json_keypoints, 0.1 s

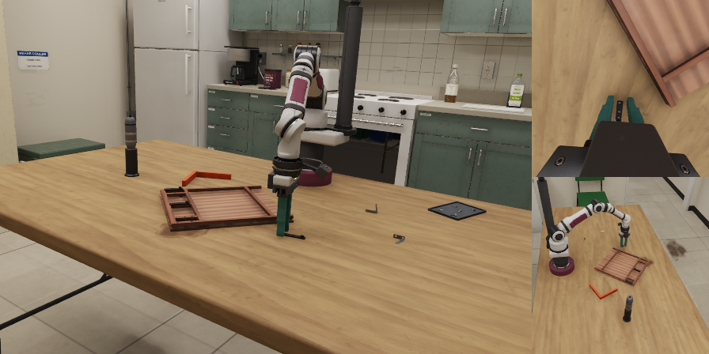R 481 185 15, 0 -1 -100, -98 -21 0, 24. Camera 1334 661 406, -82 -51 -26, -54 84 5
{"arm": {"points": [480.9, 185.9, 135.2, 502.1, 189.2, 15.1, 459.4, 180.1, 15.3]}}

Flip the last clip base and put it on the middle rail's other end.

{"arm": {"points": [480.3, 187.3, 136.2, 502.2, 190.1, 16.3, 459.9, 181.1, 16.1]}}
